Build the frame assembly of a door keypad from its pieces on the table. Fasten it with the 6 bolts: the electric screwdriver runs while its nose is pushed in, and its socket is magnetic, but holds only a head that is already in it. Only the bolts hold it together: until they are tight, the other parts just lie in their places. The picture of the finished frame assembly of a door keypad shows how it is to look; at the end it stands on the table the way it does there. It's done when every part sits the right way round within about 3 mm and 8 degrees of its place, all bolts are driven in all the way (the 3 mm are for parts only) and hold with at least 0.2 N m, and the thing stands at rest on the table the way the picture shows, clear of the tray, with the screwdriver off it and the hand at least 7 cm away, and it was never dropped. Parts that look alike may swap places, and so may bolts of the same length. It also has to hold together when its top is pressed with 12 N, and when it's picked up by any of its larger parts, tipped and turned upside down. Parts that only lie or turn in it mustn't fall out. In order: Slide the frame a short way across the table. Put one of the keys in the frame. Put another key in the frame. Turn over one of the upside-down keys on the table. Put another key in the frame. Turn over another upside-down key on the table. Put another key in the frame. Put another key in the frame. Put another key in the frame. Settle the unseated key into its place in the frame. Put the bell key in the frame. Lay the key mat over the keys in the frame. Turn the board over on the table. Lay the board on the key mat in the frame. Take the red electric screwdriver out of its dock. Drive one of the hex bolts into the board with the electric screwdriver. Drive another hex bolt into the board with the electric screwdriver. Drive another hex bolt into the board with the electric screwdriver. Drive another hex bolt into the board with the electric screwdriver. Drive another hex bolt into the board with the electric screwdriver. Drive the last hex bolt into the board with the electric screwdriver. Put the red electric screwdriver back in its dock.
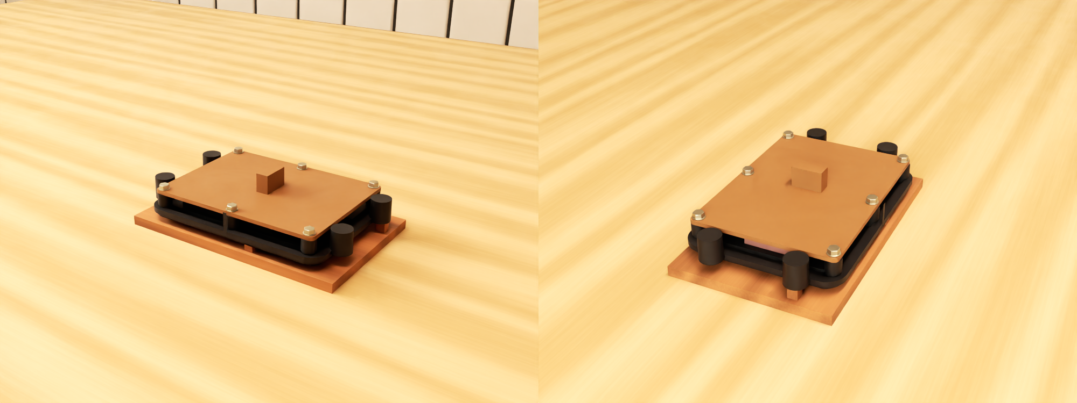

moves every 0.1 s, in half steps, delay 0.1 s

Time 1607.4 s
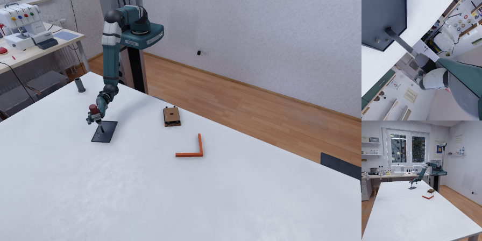C545 R392660410426500433567495426000t535565602i520540565m505540564e421584516

hold
hold
R500496500i502509493
R498494501
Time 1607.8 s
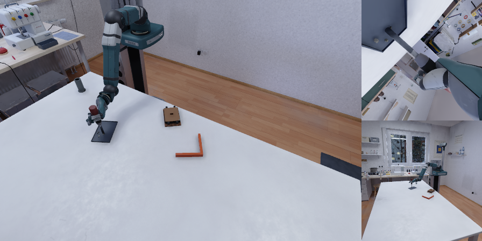C545 R392660409426500433567495426000t535565602i520540565m505540564e421585516

R499490503
R503488501
R511486500
R519486500501498497500
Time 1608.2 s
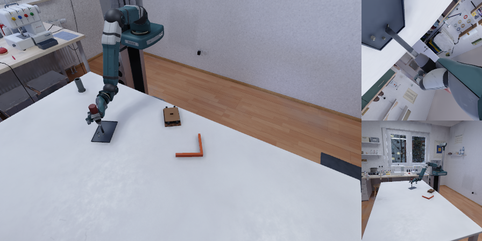C545 R392658409426500433567495426000t535565602i521540564m505540563e421583516

R523488500499496498500
R522494501
R513498500502498499500i501509494m500505497
hold
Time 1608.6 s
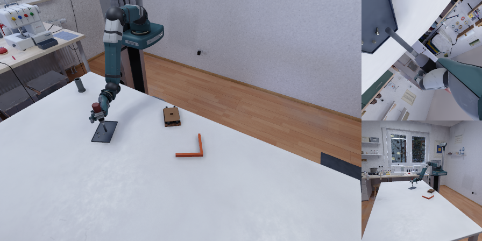C545 R397656409428500431569494428000t535565602i521540564m505540563e423581516

hold
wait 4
R501500502i501509493
Rm501505497
hold
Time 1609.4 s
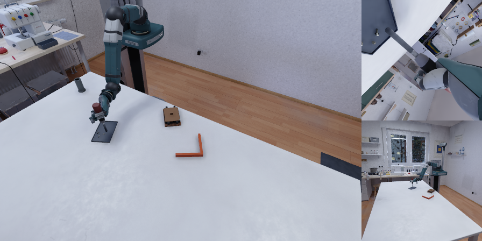C545 R397656409428501431569495428000t535565602i520540565m505540564e423581516

R500498500
hold
Rm500505497
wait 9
Ri500509494m499505497
hold
hold
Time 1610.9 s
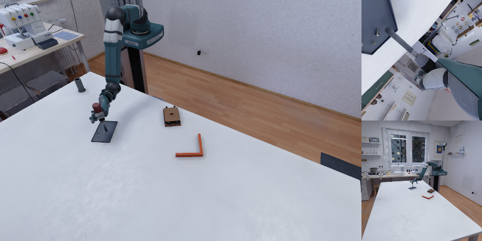C545 R397656409428501431569495428000t535565602i520540565m505540564e423581516

hold
Rm501504496
hold
Ri502509494
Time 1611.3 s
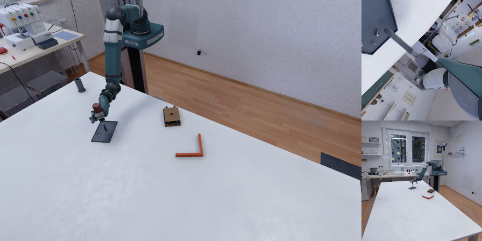C545 R397656409428501431569495428000t535565602i519540565m505541564e423581516

hold
hold
R498498501
R488500496499502498500
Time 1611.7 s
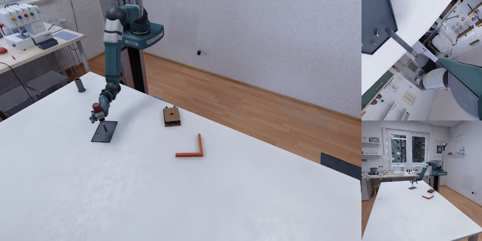C545 R397656409428501431569495428000t535565602i520540565m505540564e423581516

R480504490
R480508492500502500500
R488508496500502500500
R496506501i502509493
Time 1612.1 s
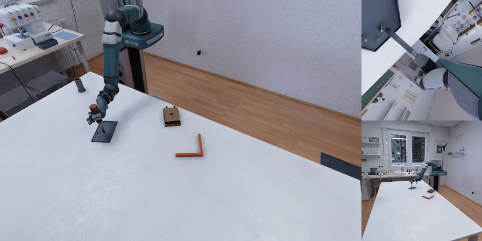C545 R393657408427500432568494427000t535565602i520540565m505540564e422583516

R502504506
R506502513
R511502519
R512500523502498499500
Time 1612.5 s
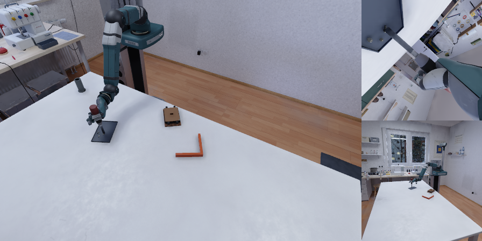C545 R393659409426500432568494427000t535565602i521540565m505540563e422584516

R511498526
R512498528
R512500530
R514498527499498498500
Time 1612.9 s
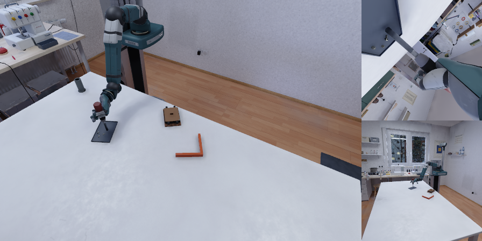C545 R396659414427501432568494427000t535565602i521540565m505540563e423580517

R516498526
R514498527
R512498528500498500500i501509494
R512498528
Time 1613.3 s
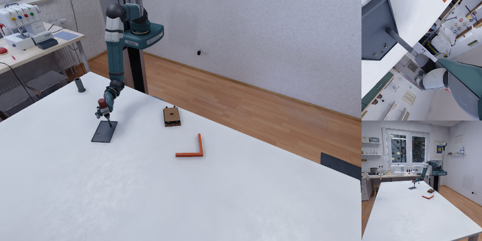C545 R400659420428501431569494428000t535565602i521540565m505540563e424577517

R511498526
R510498524
R510498522
R505498515
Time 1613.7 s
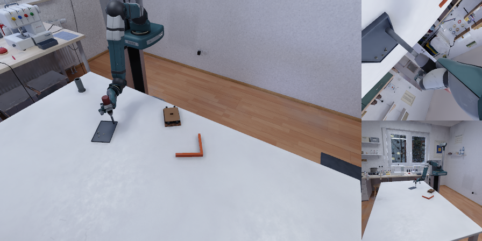C545 R403659426429501430570494429000t535565602i521540565m505540563e425575518

R502498506500500500500
R498496501i500509493
R500494500
R500490500
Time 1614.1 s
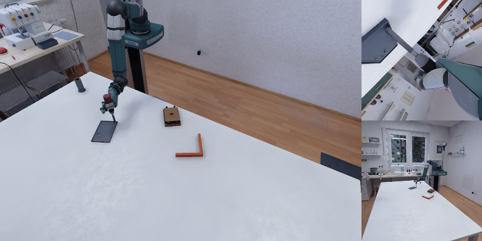C545 R403658428429500430570494429000t535565602i520540565m505540563e425574518

R500488500
R505490502
R511490507501498497500i502509494
R515494506
